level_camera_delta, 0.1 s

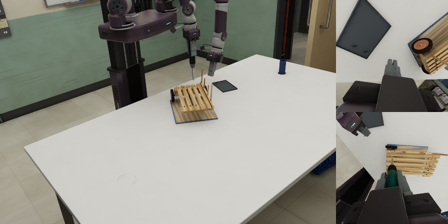R 85 516 1614, 4 100 2, 34 0 -94, 31. L 196 698 1754, -27 94 -21, -61 -33 -72, 2. Base. Camera 794, -4 47 88, 100 8 0

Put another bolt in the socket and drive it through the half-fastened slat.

R491495502507498493489 L485489491504471514502 B500500500
